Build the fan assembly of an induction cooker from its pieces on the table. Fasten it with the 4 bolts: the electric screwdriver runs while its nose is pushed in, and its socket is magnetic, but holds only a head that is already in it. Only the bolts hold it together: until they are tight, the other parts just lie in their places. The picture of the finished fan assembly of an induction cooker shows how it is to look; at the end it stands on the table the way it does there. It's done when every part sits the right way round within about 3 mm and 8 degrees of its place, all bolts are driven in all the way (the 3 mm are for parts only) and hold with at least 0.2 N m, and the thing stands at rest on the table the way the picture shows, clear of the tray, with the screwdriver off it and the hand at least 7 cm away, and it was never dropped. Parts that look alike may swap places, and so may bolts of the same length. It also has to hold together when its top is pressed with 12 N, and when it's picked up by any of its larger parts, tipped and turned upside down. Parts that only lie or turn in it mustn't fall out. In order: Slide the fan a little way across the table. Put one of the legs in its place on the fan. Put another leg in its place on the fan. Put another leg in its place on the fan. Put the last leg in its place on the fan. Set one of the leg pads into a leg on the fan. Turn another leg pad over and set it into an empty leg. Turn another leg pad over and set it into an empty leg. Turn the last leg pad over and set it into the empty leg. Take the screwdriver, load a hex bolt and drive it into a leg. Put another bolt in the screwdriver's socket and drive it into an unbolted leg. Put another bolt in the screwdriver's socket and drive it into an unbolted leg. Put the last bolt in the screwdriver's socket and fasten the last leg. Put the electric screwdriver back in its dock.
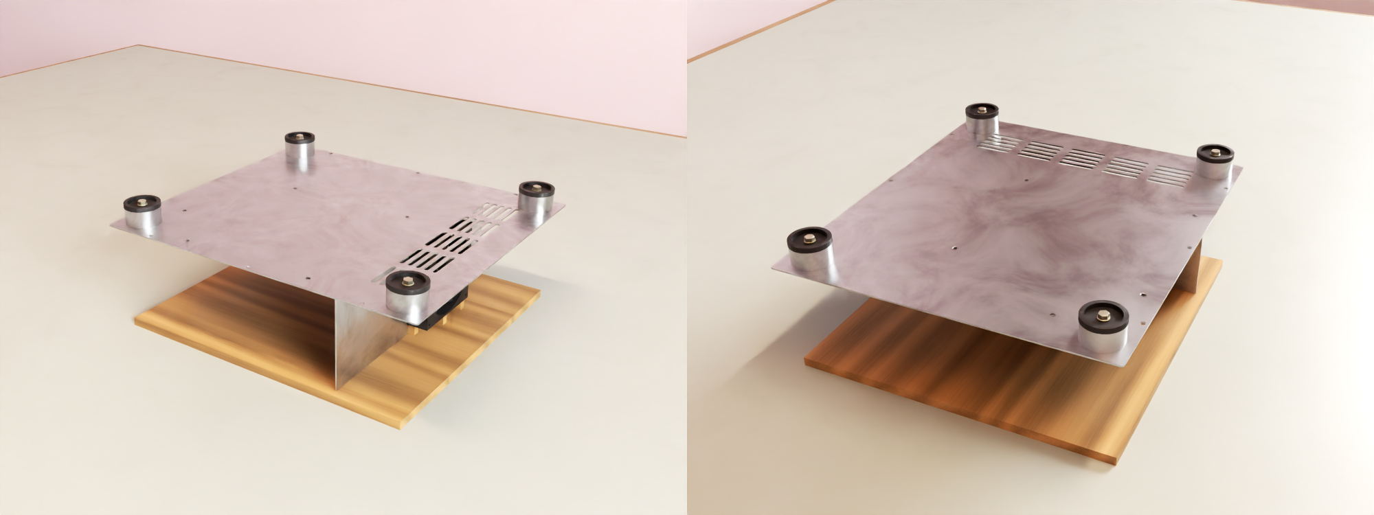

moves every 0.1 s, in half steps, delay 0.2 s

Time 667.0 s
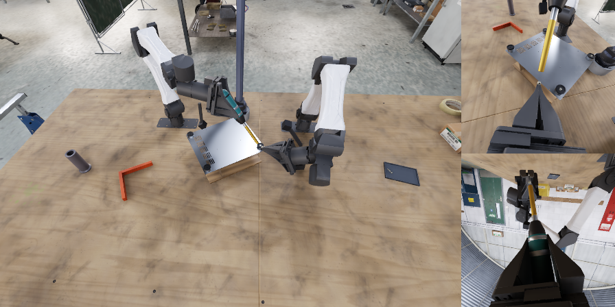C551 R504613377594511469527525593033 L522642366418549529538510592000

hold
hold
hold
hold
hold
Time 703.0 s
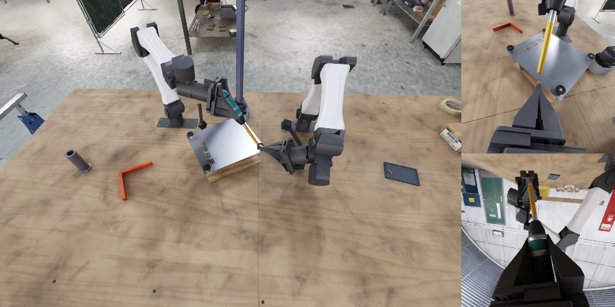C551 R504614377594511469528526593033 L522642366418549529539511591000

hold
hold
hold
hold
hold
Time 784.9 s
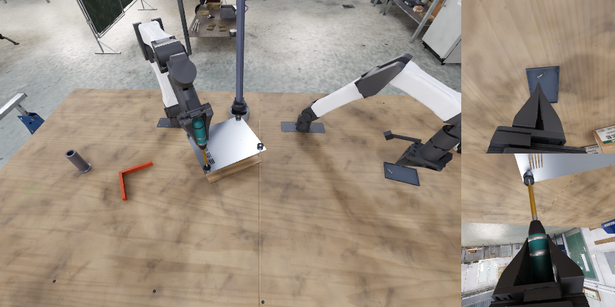C551 R475622355531572438590499544033 L650666363502600498549501587000

R508470483487500493500 L505490508498460498500
R504470481 L507488507498460498500
R504470481487502493500 L507488509498460498500
L505490510498462498500
R510470485487500493500 L505490508498462498500
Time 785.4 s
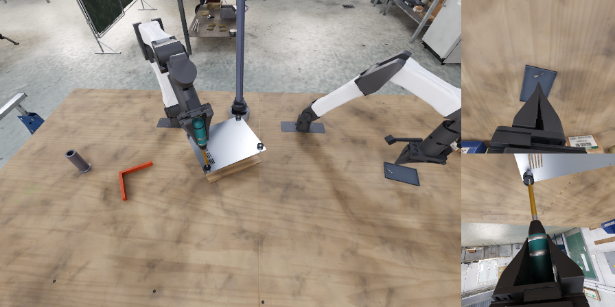C551 R475622355531572438590500544033 L651665365502600498519502598000

R515470486 L505490506498462498500
R513472487487498493500 L507490505498464498500
R513472487 L505492506500468498500
R508472485487500493500 L505494506500472498500
R504472481487502493500 L505494506498474498500
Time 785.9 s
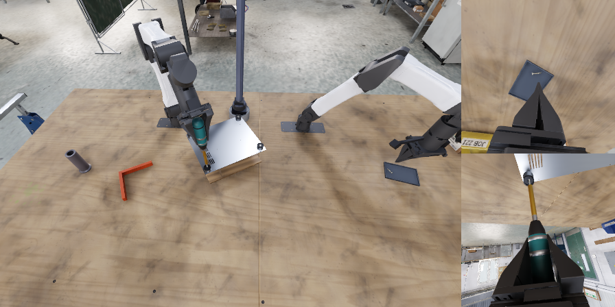C551 R475622355531572438590500544033 L651665366502600498489502599000

R504474479 L505496506498478496500
R504474479 L504498504498482496500
R508474483 L504500502498486498500
R512476485487500493500 L506500501500490498500
R512478483 L504500504500492498500
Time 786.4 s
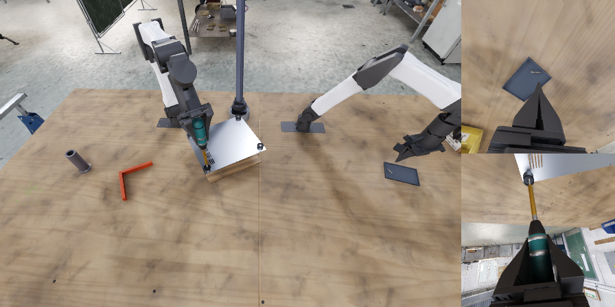C551 R475622355531572438590499544033 L652665366503600498472502596000

R510480483 L504502504
R510482483
hold
hold
hold
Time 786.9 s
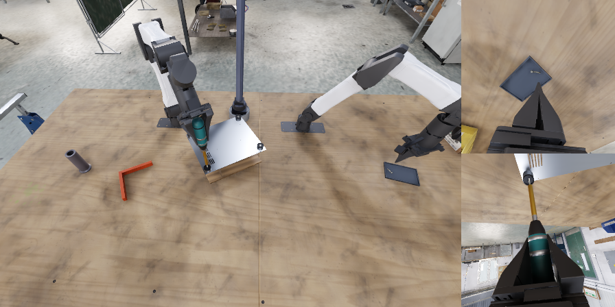C551 R475622355531571437590499544033 L652666367503600498469502595000

hold
hold
hold
hold
hold
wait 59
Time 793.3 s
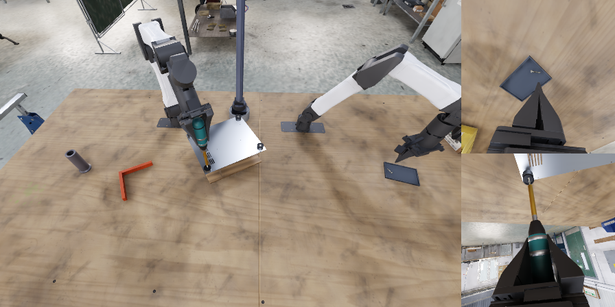C551 R475622355531571437590499544033 L652666367503600499469502595000

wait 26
R506476485 L500498500498502500500
R506464485 L498502496500508502500
R507458487 L497502494500516502500
R506454483489502493500 L500502496500522500500
R508454483487502493500 L499504494500530500500
R508458483487502493500 L497504494500536500521
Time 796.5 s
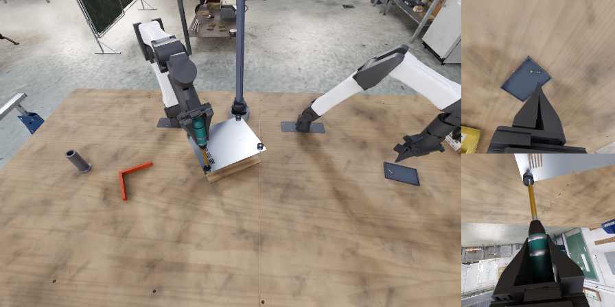C551 R475621355530573438590499544033 L652666367503600498477502597000

R504462481 L497502494500540500500
L495502494500540500500
R510468483 L497502492500542500500
R512472485485500492500 L497502494500542502500
R512472483483500490500 L497502494500540502500
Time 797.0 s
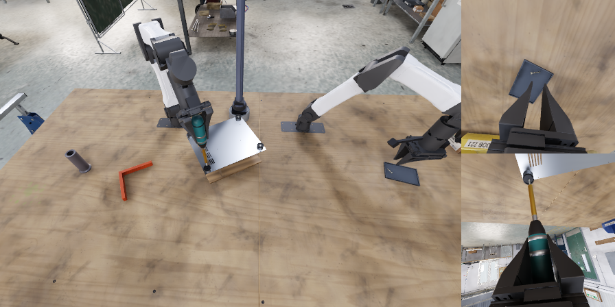C551 R475620355530573438590499543033 L651666366503600498508502600021

R510474485 L495502494502540500500
R507472487 L495502492502540500500
R507466489485500492500 L497502494502538500500
R507462489 L500502496500534502500
R500462486485502492500 L500502496500530502500
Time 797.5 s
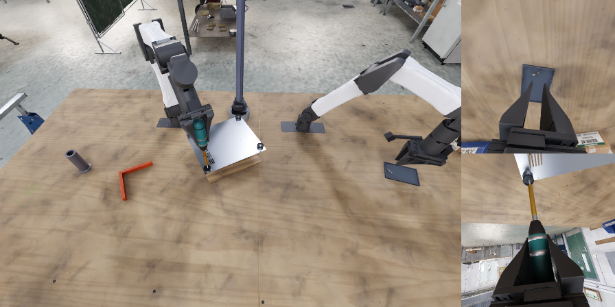C551 R475622354531572438590499544033 L651666365503600497539501592021

R502464486 L498506496500526502500
R502466484 L498510496502522500500
R504466485 L498514498502516502500
R509468487 L498518498502514502500
R511468491487498493500 L496520498
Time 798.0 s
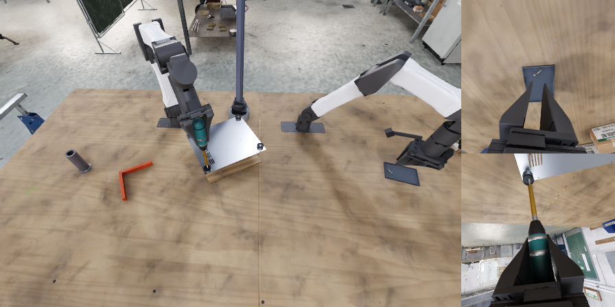C551 R475622354530572437590499543033 L651666365503600497556501583021

R511470491 L496518498
R507470489 L496516500
R502470486487502493500 L496514500500504502500
R500472484 L496512500
R502472486
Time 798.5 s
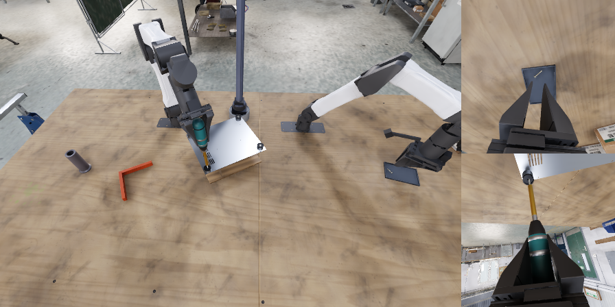C551 R475622354531572437590499543033 L651667365503600497559501581021

R505474487 L498504498502502500500
R507474489487500493500 L500500500
R511476491487498493500 L500498500500500500500
R511476491
R509476487
R504478485489502495500 L502498498
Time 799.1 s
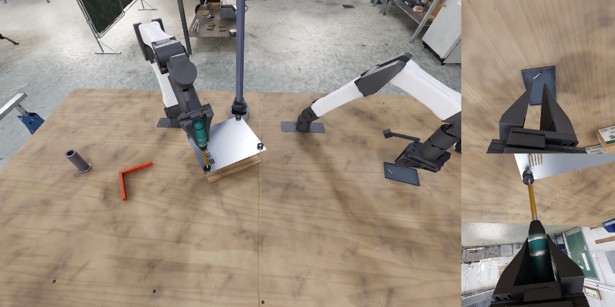C551 R475622354531571437590499543033 L651668365502600497559501581021

R502476484
R502476484 L500498496
R507476487
R513476489
R513478489489498493500
R511482487
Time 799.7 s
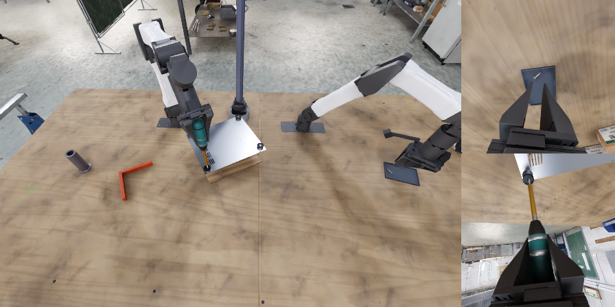C551 R475622354531571437590499543033 L651668365502600497559501581021

R509484487
hold
R507484493492500497500
hold
hold
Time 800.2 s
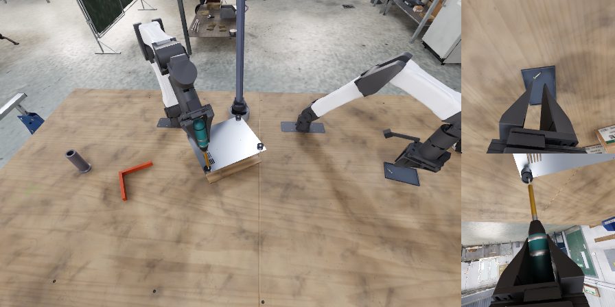C551 R476622354532570436590499543033 L651668365502600497559501581021

hold
hold
hold
hold
hold
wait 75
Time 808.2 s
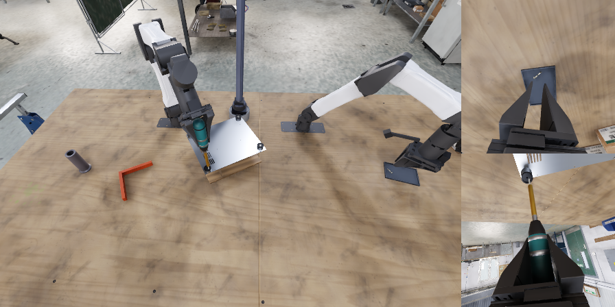C551 R476622354532570436590499543033 L651668365502600497559501581021

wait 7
R503480492 L500498498500498500500
R503470490491500495500 L500498502500494500500
R503462490491502495500 L501496506500488500500
R503458488 L498494504500482500500
R502454486489502495500 L499492506500474500500
R502456484 L501490506498468500500
R502460484489502493500 L501488506498462500494
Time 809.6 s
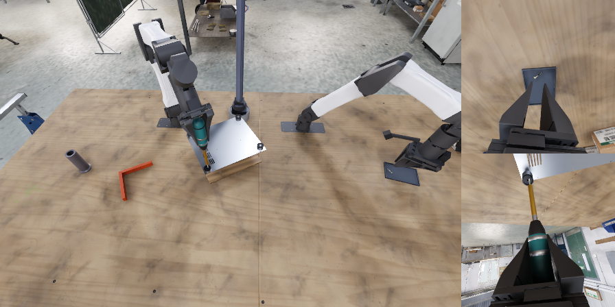C551 R475621354530572438590499543033 L651668365502600498550501587021

L501486506498460500500
R506466481487502493500 L500484504498460500494
R508468483485500492500 L500484504498460500500
R510470485483500490500 L500486504498460500497
R510474485 L500488504498458500500
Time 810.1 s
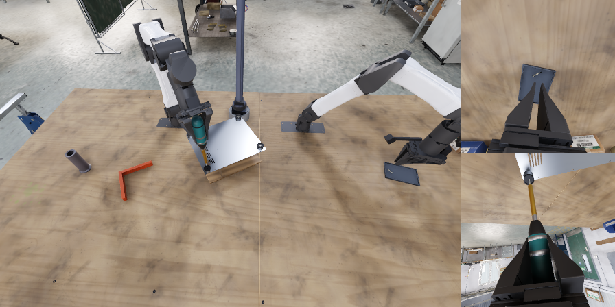C551 R474620354530573438591499542033 L651666366503600497521502598011

R506474485 L500490504498460500497
R509468487485500492500 L500490504498462500500
L500488502498464498500
R504464483 L500488502498468498500
R500464482485502492500 L500490502498472498500
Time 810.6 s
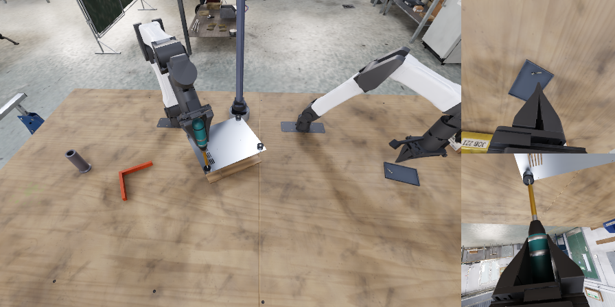C551 R475622354530572438590499543033 L652665366503600498489503599000

L504492504498476498500
R502466484 L504494502498480498500
R508468485 L504500502498486498500
R511468487 L502502502500490498500
R511470489487498493500 L504502502500492498500
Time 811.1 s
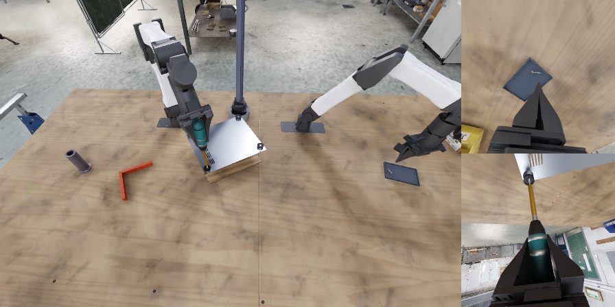C551 R475622354530572437591499542033 L652665366503600498472503596000

R509470489 L504500502
R507470487487500493500
R502470484487502493500
R502470484487502493500 L502498502
L502498504
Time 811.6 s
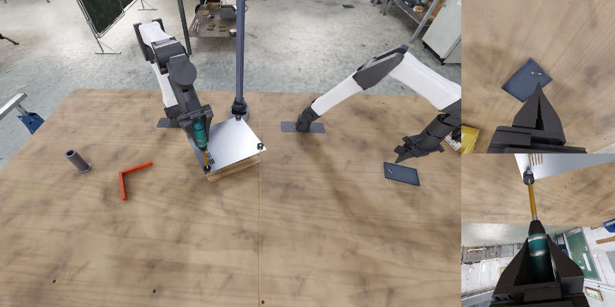C551 R475622354530572437591499542033 L652666366503600498470503595000

R509472487 L502498504
R511474489487500493500 L502498502
R511474489487500493500
hold
R507476489
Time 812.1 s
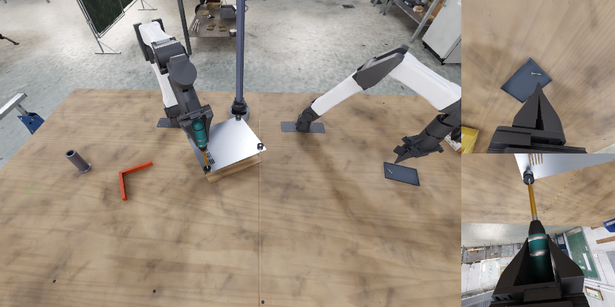C551 R475622354530572437590499543033 L652667366503600498470503595000

R502476486487502493500
R500476486
R502478486 L502496502500500498500
R507478487
R511478489489500495500
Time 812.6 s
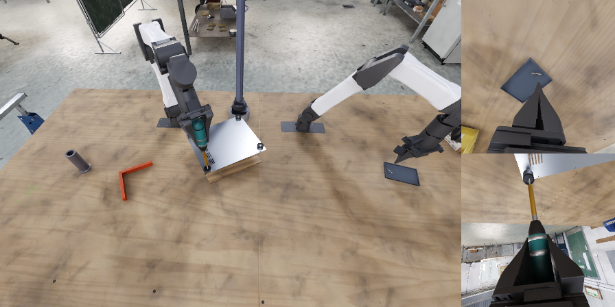C551 R475622354530571437591499542033 L652667366503600498470503595000

R511482489
R509484489
hold
hold
hold
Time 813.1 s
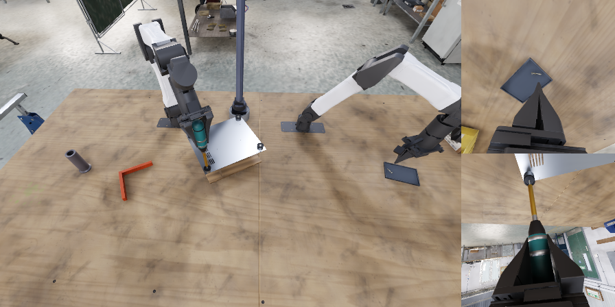C551 R475623354530572437591499542033 L652667366503600498470503595000

hold
hold
hold
hold
hold
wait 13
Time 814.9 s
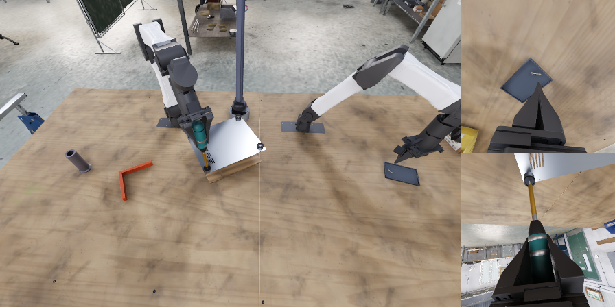C551 R475623354530572437591499542033 L652667366503600498470503595000

hold
hold
hold
hold
hold
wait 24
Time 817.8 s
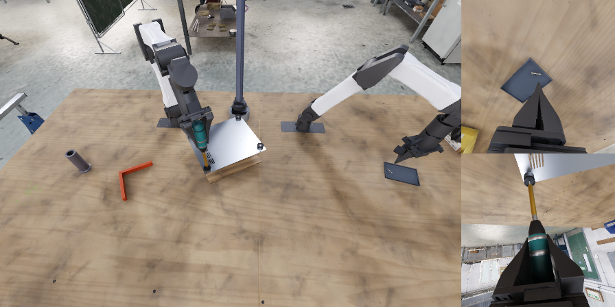C551 R475623354530572438591499542033 L652667366503600498470503595000

hold
hold
hold
hold
hold
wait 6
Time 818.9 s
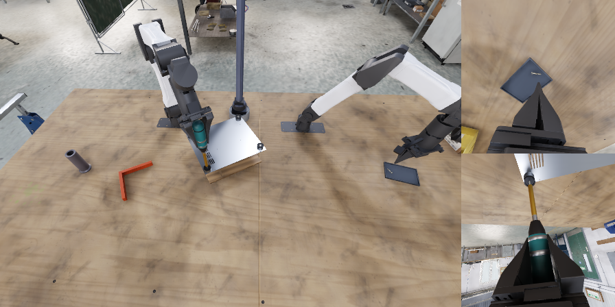C551 R475623354530572438591499542033 L652667366503600498470503595000

hold
hold
hold
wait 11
L502500502
L502512504500500500500
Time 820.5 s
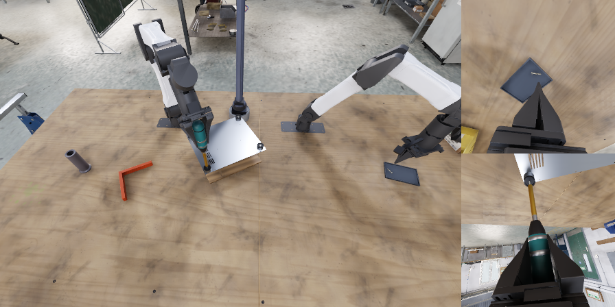C551 R475623354530572438591499542033 L652667366503600498470503595000

L501526506
L501538506
L501542506
L501538506
L499536506
L499534506
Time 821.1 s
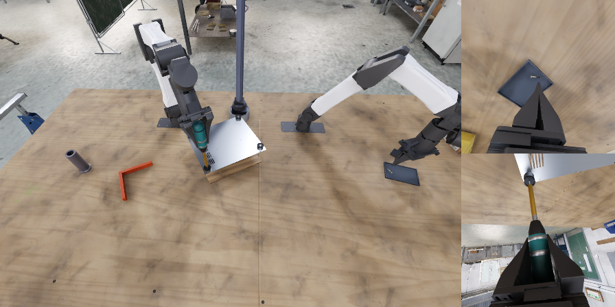C551 R475623354530572438591499542033 L652672366503600497470504595000

L498530504
L500522504
L500516500
L499512492
L500508486
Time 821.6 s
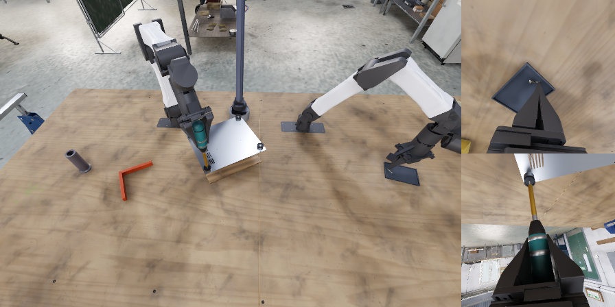C551 R475623354530572438591499542033 L652677366503600497470504595000

L502504482
L502502480
L502502484
L503500490500498500500
L508492495500494498500
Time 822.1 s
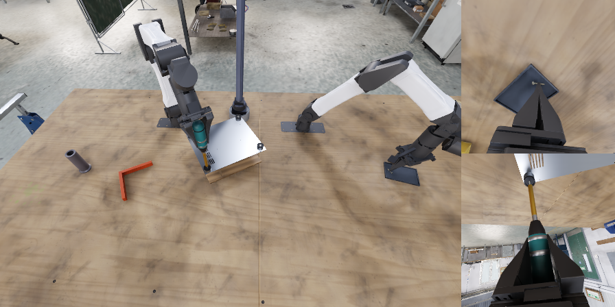C551 R475623354530572438591499542033 L652678364503600498470503595000

L508484499500490498500
L502484498500484500500
L500484498498476500500
L502480498498468500500
L500478498498464500500
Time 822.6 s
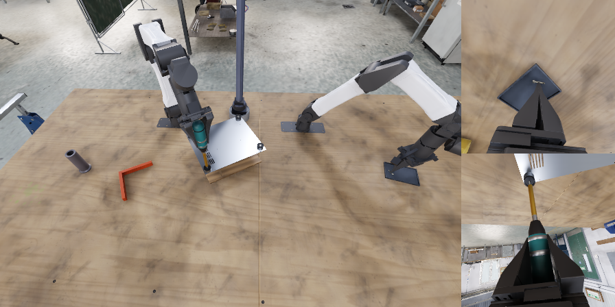C551 R475623354530572438591499542033 L653676363503600498462503593000

L500480500498462500500
L500484502498460500522
L500486502498460500500
L500486502498460500500
L500486502498460498500
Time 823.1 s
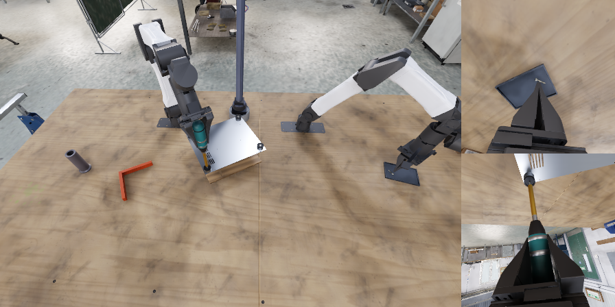C551 R475623354530572438591499542033 L653673362503600498437504577021

L500486502498460498500
L502488504498462500500
L506488503498464500500
L504490504498468498500
L504490504498470498500
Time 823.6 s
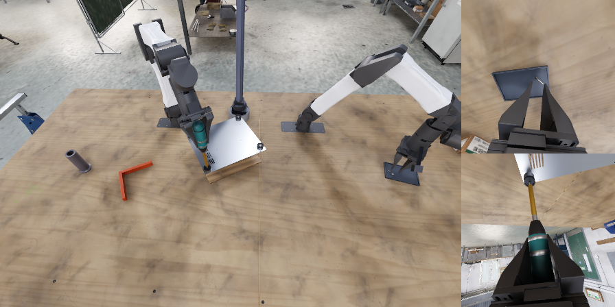C551 R475623354530572438591499542033 L653672362503600498416504554022

L505490506498474500500
L505490506498478500500
L501492506498482500500
L499492506498486498500
L500492504498488498500
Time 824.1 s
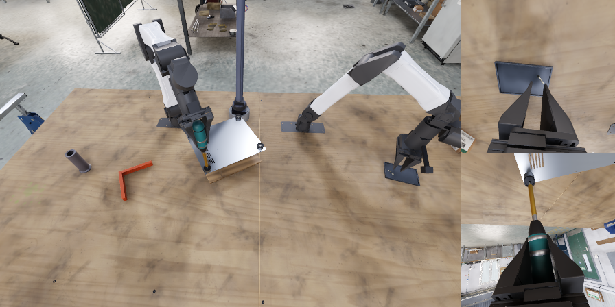C551 R475623354530572438591499542033 L654671362503600497406504535022

hold
L502494502498494498500
L502492502498494498500
hold
hold
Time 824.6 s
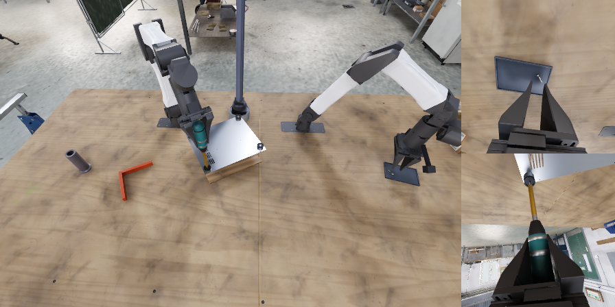C551 R475623354530572438591499542033 L654671363503600497404504529022

hold
hold
hold
hold
hold
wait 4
